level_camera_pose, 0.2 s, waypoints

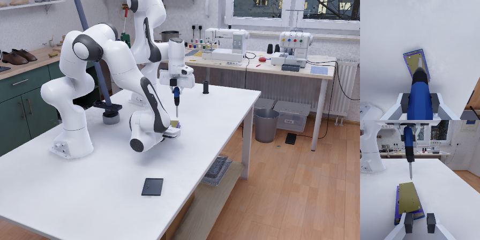R -86 725 1506, 42 12 90, 91 0 -42, 20. L -32 613 1714, -2 100 -3, 91 1 -42, 28. Camera 1587, -1 42 91, 100 2 0
R478681627542512590591500458020 L492653679498600497591501458028

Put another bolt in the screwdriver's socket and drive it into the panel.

L492655680498600498591501458000
